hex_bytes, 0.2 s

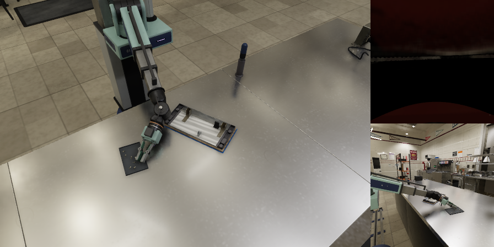R -193 867 580, -38 37 -85, 92 1 -40, 11. Base. Camera 1647, -1 74 67, 100 1 0

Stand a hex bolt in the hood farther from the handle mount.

7FF8007FF800800800E37800800800
